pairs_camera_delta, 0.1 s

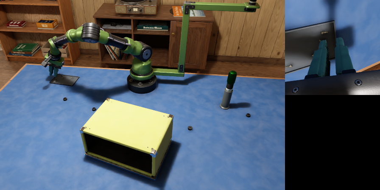R -518 -126 1420, -29 66 69, -94 -33 -8, 15. Camera 814, -1 -79 -61

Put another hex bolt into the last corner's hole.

position x=+0 y=-2 z=+2 rotation rx=-6.7 ry=+16.5 rz=+16.4
